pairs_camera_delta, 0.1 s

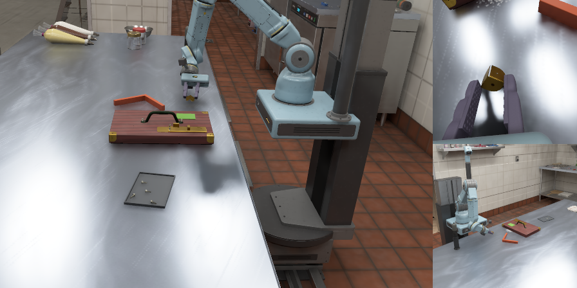R -111 -184 1680, -7 87 -49, -100 -7 3, 30. Base. Camera 586, 7 -90 -43

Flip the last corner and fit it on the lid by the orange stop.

position x=+0 y=-16 z=-7 rotation rx=+0.1 ry=-1.8 rz=-0.9 grip=-6
